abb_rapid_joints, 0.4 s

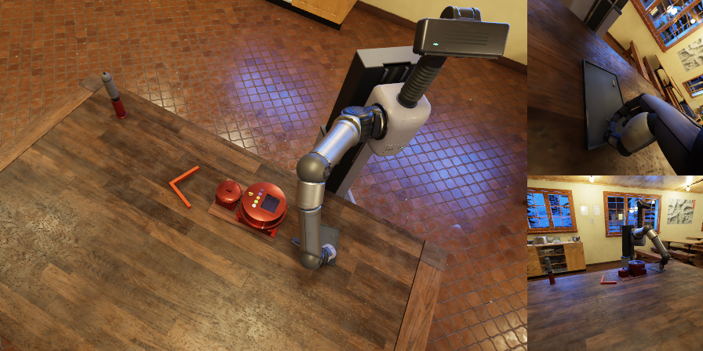R joints 116 50 8 88 -7 -55 -139, 377 -284 5, -1 3 -100, -31 95 3, 0, tips 15 34 90, 16 45 91, 5 38 55, -8 36 49. Torso joints 748. Base. Camera 675 -685 1168, -49 20 -85, 22 97 10
MoveAbsJ [116.0,50.3,7.7,88.2,-7.1,-54.5,-138.6], vmax, fine, tool0;
g_MoveTo 0.0;
Set_thumb [15.2,34.2,89.9];
Set_index [15.7,45.1,91.1];
Set_middle [5.3,37.5,54.7];
Set_ring [-8.3,35.6,48.7];
Set_torso [748.0];
Set_base [0.0,0.0,0.0];

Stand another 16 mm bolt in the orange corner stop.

MoveAbsJ [129.1,50.6,1.7,93.7,-9.1,-58.0,-134.2], vmax, fine, tool0;
Set_thumb [15.6,36.2,89.2];
Set_index [15.9,42.1,89.4];
Set_middle [5.3,37.6,55.6];
Set_ring [-8.2,34.8,49.3];
Set_base [-0.1,-0.1,0.0];
